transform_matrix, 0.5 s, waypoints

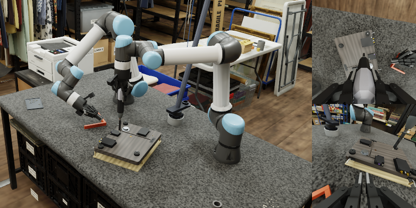R 453 -191 104, -44 77 -46, 79 57 21, 6. L 469 4 313, 1 1 -100, 15 -99 -1, 32. Camera 1482 1122 1032, -67 -59 -44, -69 72 9
right matrix: -0.424 0.794 -0.436 0.453 0.278 0.572 0.772 -0.191 0.862 0.206 -0.463 0.104; gripper: 0.006
left matrix: 0.988 0.152 0.006 0.469 0.152 -0.988 0.007 0.004 0.007 -0.006 -1.000 0.313; gripper: 0.032

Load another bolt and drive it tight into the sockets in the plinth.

right matrix: -0.653 0.659 -0.374 0.470 0.317 0.686 0.654 -0.305 0.688 0.308 -0.657 0.093; gripper: 0.009
left matrix: 0.871 0.490 0.011 0.501 0.490 -0.871 0.009 0.016 0.014 -0.002 -1.000 0.294; gripper: 0.022
